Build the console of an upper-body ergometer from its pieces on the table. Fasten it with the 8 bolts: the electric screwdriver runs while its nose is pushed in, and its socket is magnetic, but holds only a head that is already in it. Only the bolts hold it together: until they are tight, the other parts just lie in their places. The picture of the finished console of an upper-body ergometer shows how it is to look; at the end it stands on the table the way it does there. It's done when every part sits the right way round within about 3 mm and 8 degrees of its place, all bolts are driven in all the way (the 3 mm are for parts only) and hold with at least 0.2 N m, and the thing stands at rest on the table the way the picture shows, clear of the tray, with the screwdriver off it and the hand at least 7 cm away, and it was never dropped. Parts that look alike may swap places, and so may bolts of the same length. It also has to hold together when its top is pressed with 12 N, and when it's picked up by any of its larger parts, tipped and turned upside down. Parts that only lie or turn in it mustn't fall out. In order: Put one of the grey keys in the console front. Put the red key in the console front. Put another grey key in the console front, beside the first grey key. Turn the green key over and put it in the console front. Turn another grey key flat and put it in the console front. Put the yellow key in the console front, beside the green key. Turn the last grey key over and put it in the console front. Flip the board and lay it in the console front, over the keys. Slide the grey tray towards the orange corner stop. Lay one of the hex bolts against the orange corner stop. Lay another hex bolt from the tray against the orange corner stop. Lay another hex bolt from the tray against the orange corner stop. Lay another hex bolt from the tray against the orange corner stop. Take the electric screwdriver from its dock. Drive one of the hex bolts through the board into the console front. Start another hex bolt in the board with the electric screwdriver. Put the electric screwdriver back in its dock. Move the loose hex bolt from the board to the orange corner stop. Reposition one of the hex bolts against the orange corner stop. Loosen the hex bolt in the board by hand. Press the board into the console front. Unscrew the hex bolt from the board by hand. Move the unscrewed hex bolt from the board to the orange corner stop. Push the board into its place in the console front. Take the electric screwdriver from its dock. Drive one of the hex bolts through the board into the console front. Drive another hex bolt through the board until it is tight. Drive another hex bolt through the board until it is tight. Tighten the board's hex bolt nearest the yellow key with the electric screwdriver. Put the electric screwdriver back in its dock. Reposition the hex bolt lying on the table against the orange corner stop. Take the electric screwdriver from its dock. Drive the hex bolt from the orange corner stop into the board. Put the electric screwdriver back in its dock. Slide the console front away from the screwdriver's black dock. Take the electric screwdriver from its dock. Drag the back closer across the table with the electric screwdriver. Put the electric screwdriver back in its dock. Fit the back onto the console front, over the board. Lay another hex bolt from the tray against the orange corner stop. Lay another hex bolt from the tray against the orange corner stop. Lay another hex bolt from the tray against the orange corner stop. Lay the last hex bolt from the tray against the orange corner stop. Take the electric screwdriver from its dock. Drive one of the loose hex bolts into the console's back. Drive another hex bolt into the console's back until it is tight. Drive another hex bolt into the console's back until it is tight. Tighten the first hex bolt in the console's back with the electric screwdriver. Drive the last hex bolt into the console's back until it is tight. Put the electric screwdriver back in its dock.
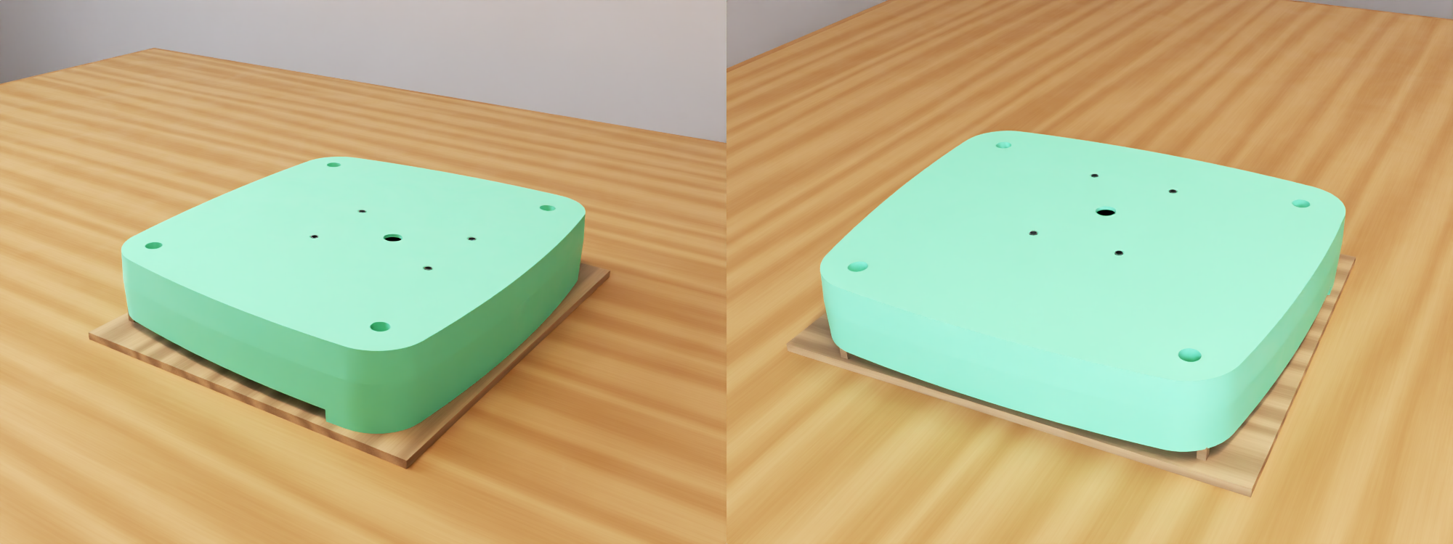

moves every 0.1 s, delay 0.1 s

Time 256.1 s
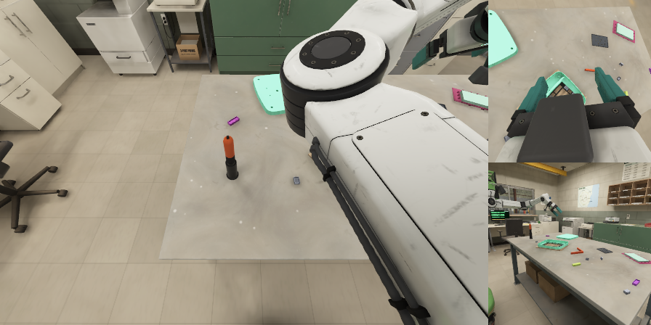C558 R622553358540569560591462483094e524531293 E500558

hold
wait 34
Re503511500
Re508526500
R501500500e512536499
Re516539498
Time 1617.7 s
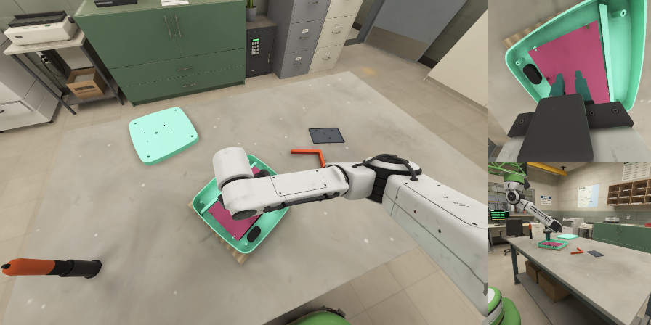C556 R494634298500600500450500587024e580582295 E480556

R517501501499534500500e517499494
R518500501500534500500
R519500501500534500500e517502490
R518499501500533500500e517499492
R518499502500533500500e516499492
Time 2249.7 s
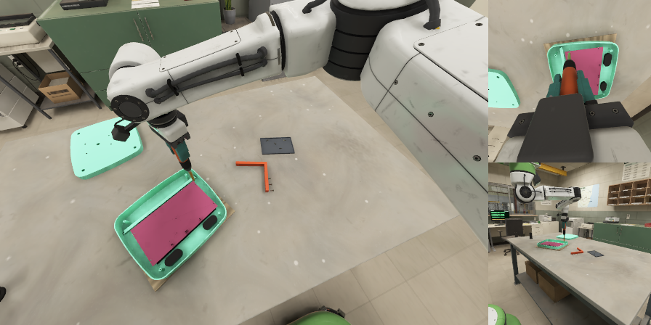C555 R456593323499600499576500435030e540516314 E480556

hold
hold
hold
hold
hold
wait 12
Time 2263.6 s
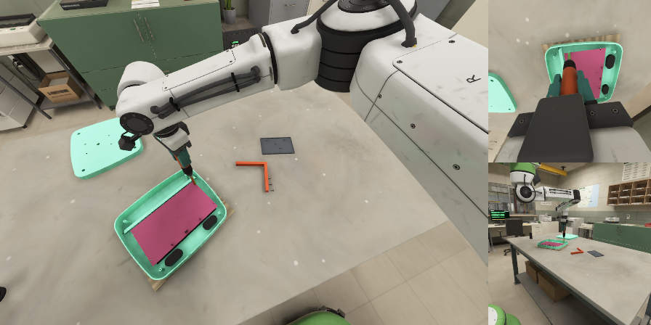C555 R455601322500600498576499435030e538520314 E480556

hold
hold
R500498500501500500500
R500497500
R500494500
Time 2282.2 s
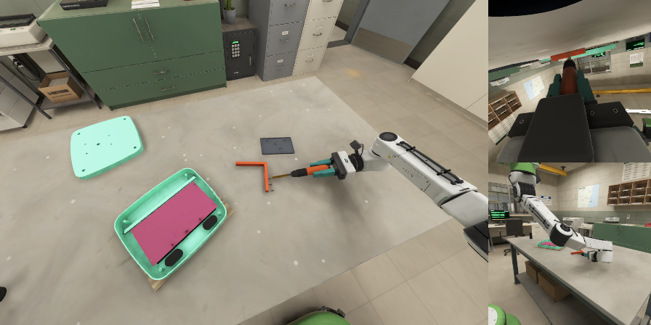C555 R567634333404528495504495400030e622578260 E480556

R500502499
R500502500
R500502500
R500502499
R500499500
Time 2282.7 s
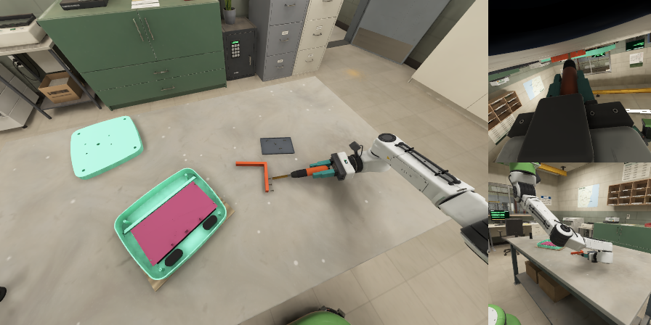C555 R567635333404527495504495400030e622579260 E480556

hold
R500498500
hold
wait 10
R499500500501499500500
R498500500
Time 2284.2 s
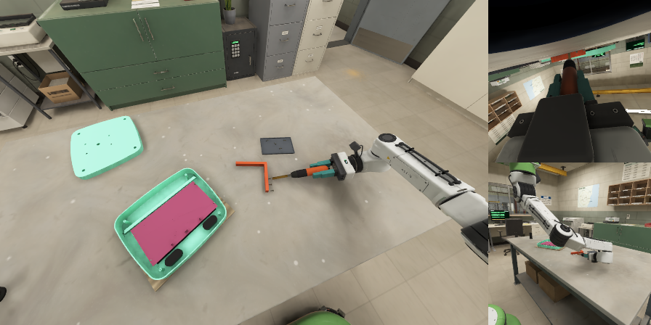C555 R567635333404528495504495400030e622578260 E480556

R497500499500500500500
R497500499
R497500500
hold
hold
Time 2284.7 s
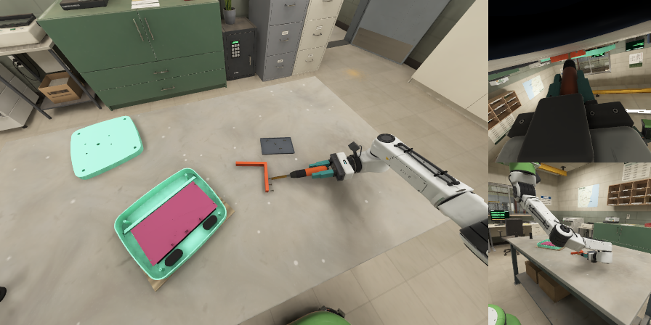C555 R566635333404527495504495400030e621579260 E480556

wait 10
R499500500
R498500500
R496500500
R496499500
R497499500
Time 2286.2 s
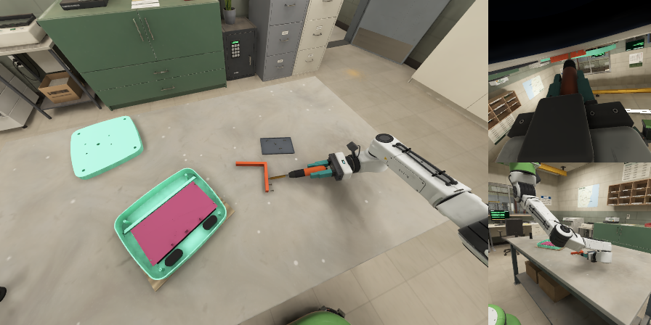C555 R565635333404527495504495400030e621579260 E480556

hold
hold
R498500500
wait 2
R500499500
R504498500
R509497500
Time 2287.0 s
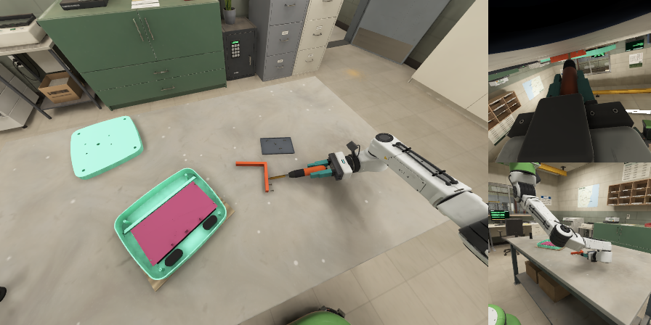C555 R565635333404528495504495400030e621579260 E480556

R515495501
R516494501
R516494501
R512496501
hold
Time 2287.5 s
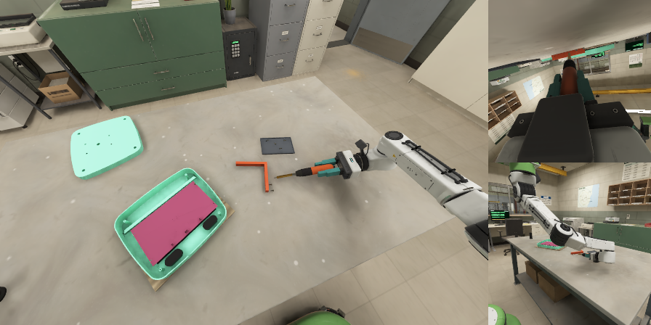C555 R573633333404528495504496400030e623577261 E480556

hold
hold
hold
hold
hold
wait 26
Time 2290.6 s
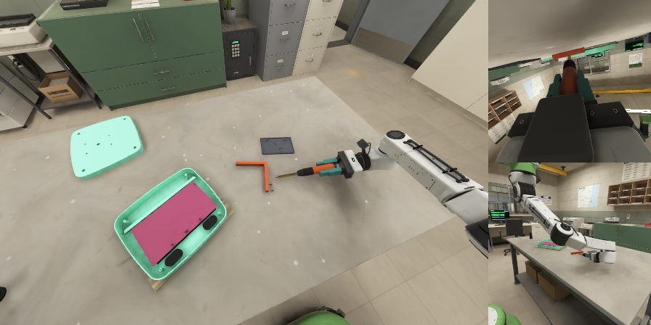C555 R573633334404528495504496400030e623577261 E480556

hold
hold
hold
hold
hold
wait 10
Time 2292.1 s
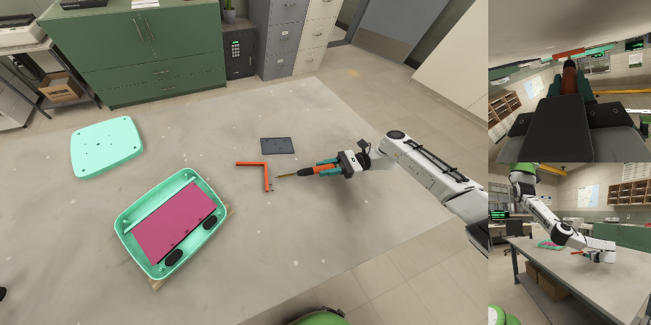C555 R573633334404528495504496400030e623577261 E480556

hold
hold
hold
hold
hold
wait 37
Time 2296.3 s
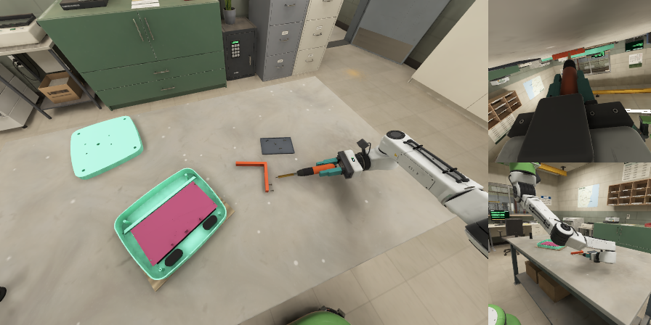C555 R573633334404528495504496400030e623577261 E480556

hold
hold
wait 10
R500498500
R500489499
R499478498501500500500e512490492
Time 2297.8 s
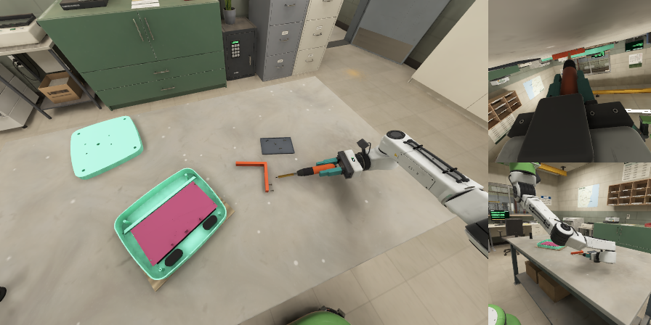C555 R573633334404528495504495400030e623577261 E480556

R489470493505497498500
R476467487511495495500
R467466482515493494500
R465468480516492494500
R463470481516492493500
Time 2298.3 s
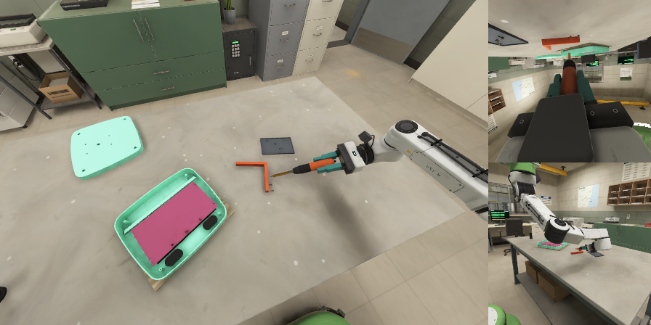C555 R562617328407537493512511401030e631571252 E480556

R463471481516492493500e513483493
R462472481516492493500
R461473482516491493500
R459476483517489492500
R458479484517488492500
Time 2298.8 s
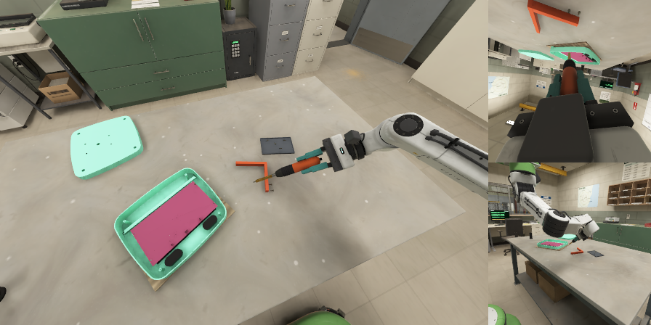C555 R540602318417555493533538414030e637561251 E480556

R456484486517488492500
R454488488517487492500
R452493490517485491500
R451496491517485491500
R452497489516484491500e471489549
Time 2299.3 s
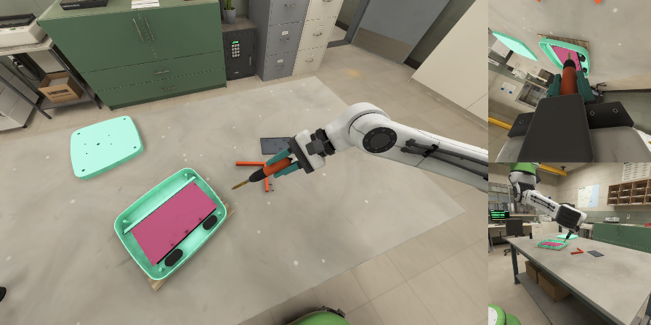C555 R516597312429570493559553440030e630555270 E480556

R453496486515484491500
R454496483515483491500
R455495479514483491500
R457494475513483491500e452485545
R459493472512483491500
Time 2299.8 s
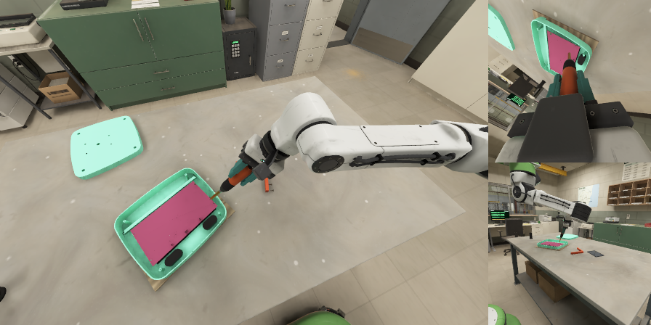C555 R494596303444582494580553472030e614550290 E480556

R462493469511482491500
R463492468510482492500
R463493468509482492500e435478529
R462495469508482491500
R460497470508481491500
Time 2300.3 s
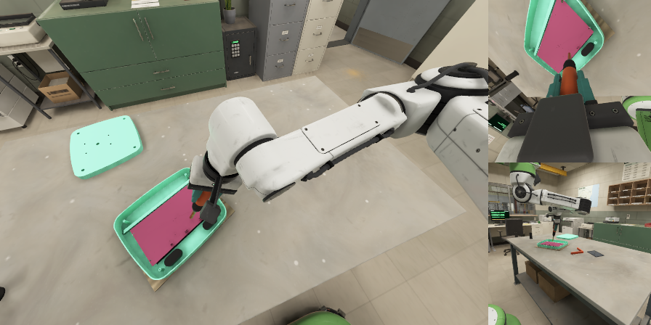C555 R472592286463593495592538512030e577537312 E480556

R460497470507481491500
R459498471507480490500e422477504
R459499472506479490500
R458500473505479490500
R458500475505479490500e428484483
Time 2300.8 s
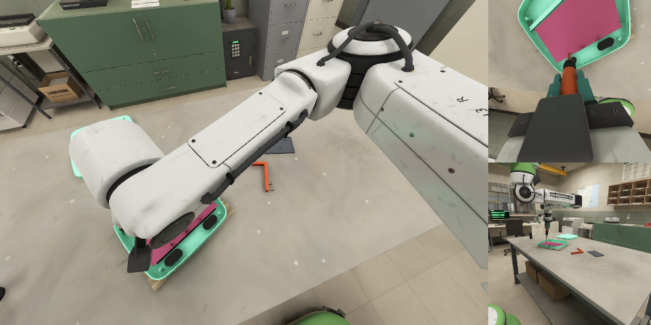C555 R451592271482598495585518549030e537528313 E480556

R458500476505478490500
R461501477504479491500
R468502481503483492500
R477498487502488495500
R487497494501493497500
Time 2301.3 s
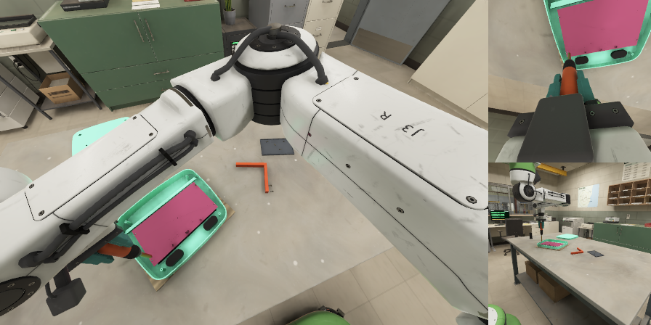C556 R431600261499600498566502575030e508530305 E480556

R496498498
hold
hold
R500499500
hold
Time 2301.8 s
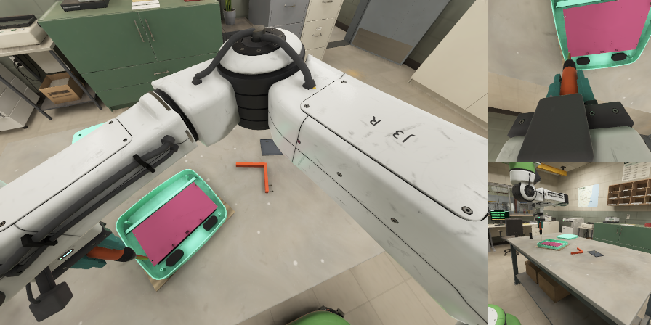C556 R428599260500600499564501577030e503530302 E480556

hold
hold
hold
hold
hold
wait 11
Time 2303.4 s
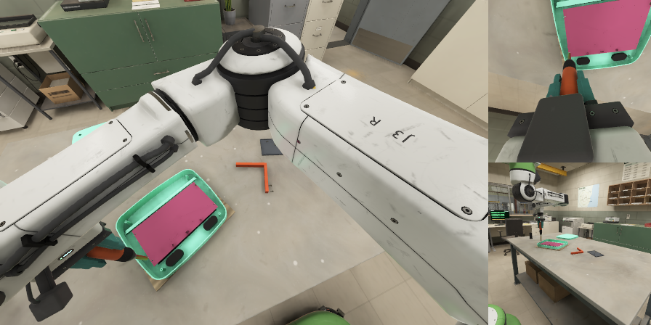C556 R428599260500600499564501577030e503530302 E480556

hold
hold
hold
hold
hold
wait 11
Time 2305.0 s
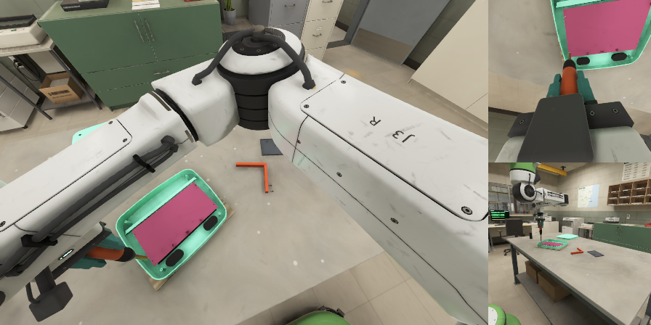C556 R428599260500600499564501577030e503530302 E480556

hold
hold
hold
hold
hold
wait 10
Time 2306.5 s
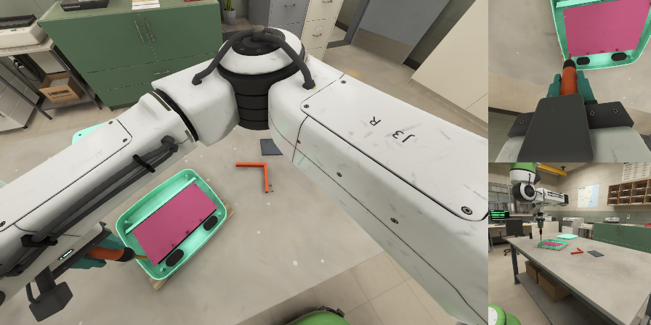C556 R428599260500600499564501577030e503530302 E480556

hold
hold
hold
hold
hold
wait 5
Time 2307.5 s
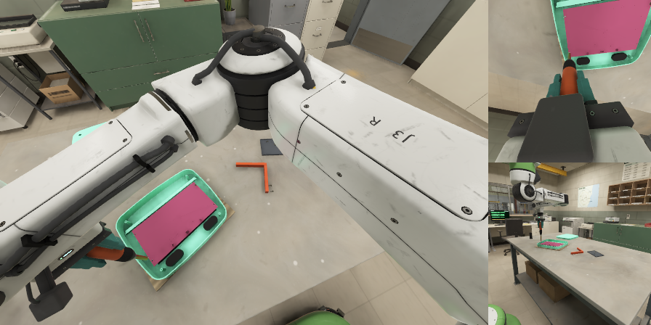C556 R428599260500600499564501577030e503530302 E480556

hold
hold
hold
hold
hold
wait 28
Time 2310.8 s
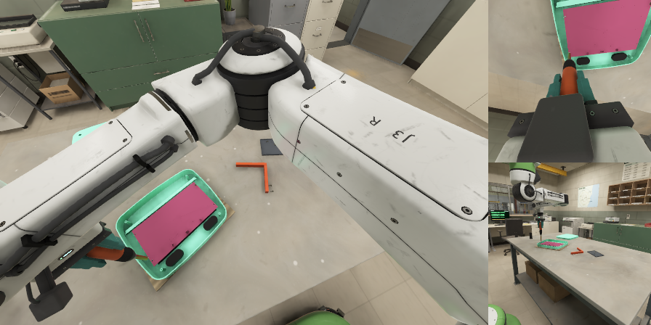C556 R428599260500600499564501577030e503530302 E480556

R501501499501500500500
R502505497
R503508496
R502508497500500499500
R500506499
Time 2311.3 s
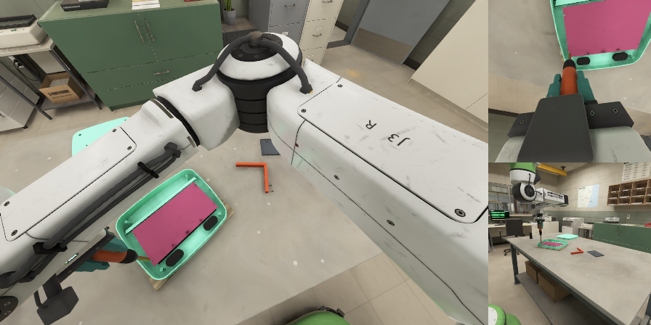C556 R429602259501600500564500577030e503531302 E480556

hold
R500500500
hold
hold
hold
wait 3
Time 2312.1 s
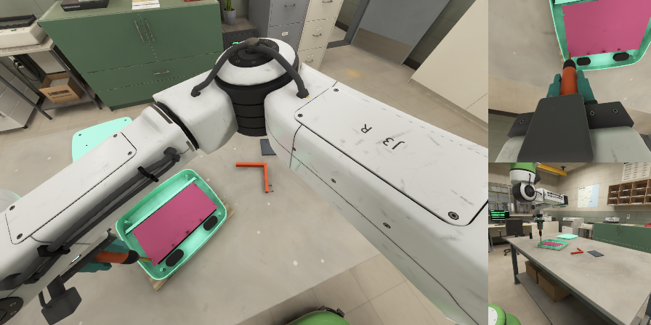C556 R429603259501600500564500577030e502532301 E480556

hold
hold
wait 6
R500500500
R500501500
R500501500
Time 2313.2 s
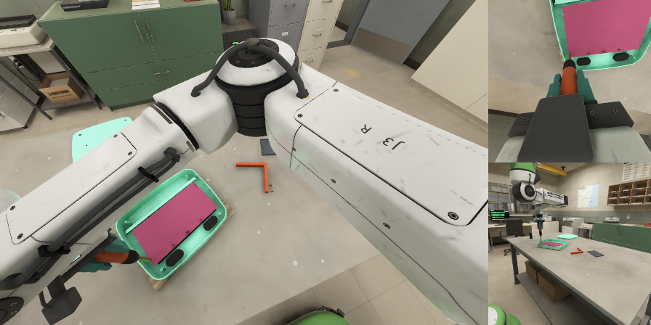C556 R429604259501600500564500577030e502532301 E480556

R500501500
R500501500
R500502500
R501502500
R501501499
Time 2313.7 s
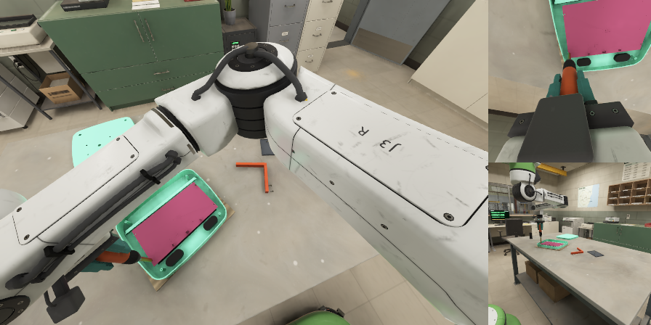C556 R429605259501600500563500577030e502533301 E480556

R500501499
R500501499
R500501500
R500499500
hold
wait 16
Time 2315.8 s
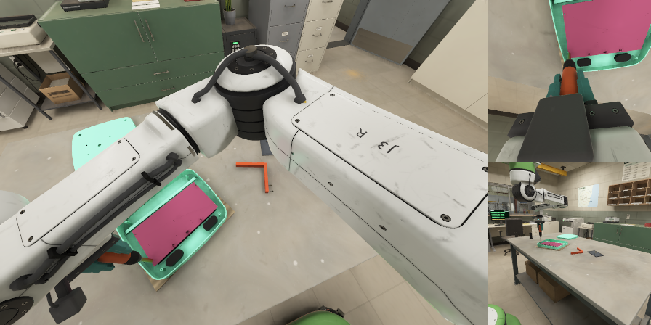C556 R429606259501600500564500577030e502534301 E480556

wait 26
R500500500
R501501500
hold
R501502500
R500503500
R500504500
R500504500
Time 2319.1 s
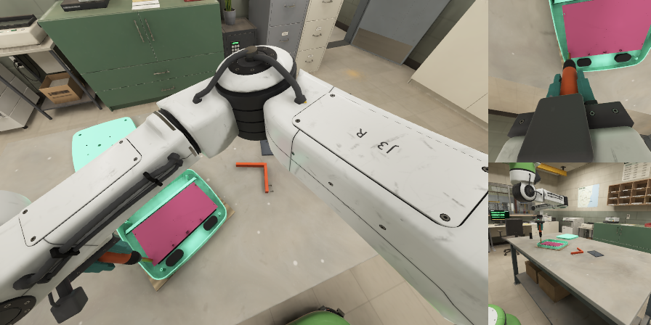C556 R429606259501600499564500577030e502534301 E480556

R500504500
R500505500
hold
hold
hold
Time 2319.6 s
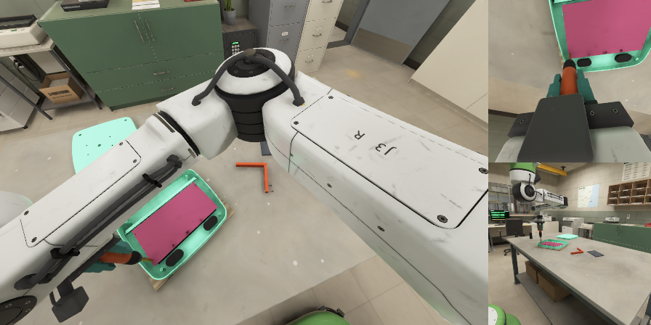C556 R429607259501600499563499577030e502534301 E480556

hold
hold
hold
hold
hold
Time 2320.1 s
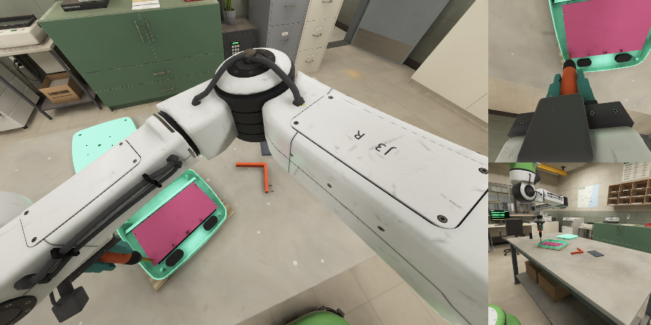C556 R429607259501600499563499577030e502534301 E480556

hold
hold
hold
hold
hold
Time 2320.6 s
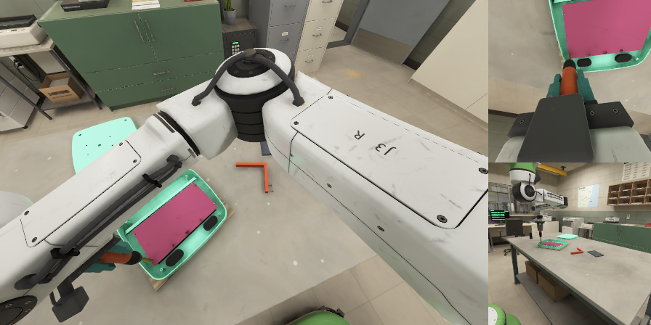C556 R429607259501600499563499577030e502534301 E480556

hold
hold
hold
hold
hold
